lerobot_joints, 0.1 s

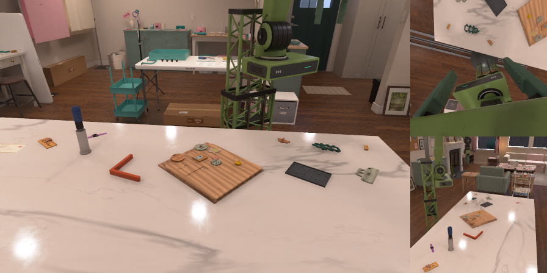R joints 8 0 147 0 34 0, 392 -45 528, -1 0 -100, -12 -99 0, 104. Torso joints 816. Base. Camera 1111 -1019 593, -77 45 -45, 51 86 0
{"j1.pos": 7.6, "j2.pos": -0.4, "j3.pos": 146.7, "j4.pos": -0.1, "j5.pos": 34.0, "j6.pos": -0.5, "grip.pos": 100, "t1.pos": 815.6, "forward.pos": 0.0, "left.pos": 0.0, "turn_left.pos": 0.0}

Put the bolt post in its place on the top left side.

{"j1.pos": 7.4, "j2.pos": 0.2, "j3.pos": 146.7, "j4.pos": -0.4, "j5.pos": 33.6, "j6.pos": -0.3, "grip.pos": 100, "t1.pos": 815.6, "forward.pos": 0.1, "left.pos": 0.1, "turn_left.pos": 0.0}
